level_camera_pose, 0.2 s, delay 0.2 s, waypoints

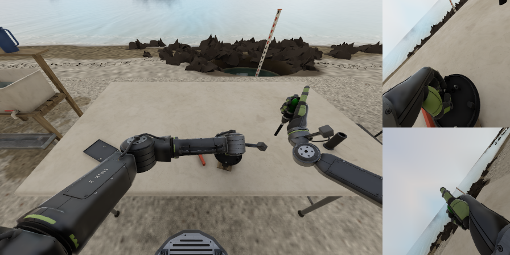R 341 290 448, -54 -20 81, 84 -22 51, 0, tips 68 94 80, 22 47 83, 6 36 71, -12 35 71, -28 43 74. L 166 535 385, 1 100 7, -12 7 -99, 6, tips 17 -32 107, 18 -62 108, 7 -43 74, -10 -40 66, -21 -39 60. Base. Head 0 45. Camera 592, 0 71 71, 100 0 0
R585572362446480581584478551000t500500500i500500500m500500500r500500500l500500500 L541634346501600507488507401006t500500500i500500500m500500500r500500500l500500500 B500500500 E500500

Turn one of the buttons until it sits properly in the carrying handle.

Rt496502500i500500499m500502498r500501497l500500498 L541633346499600506504506400006t501500500i501501500m500500499
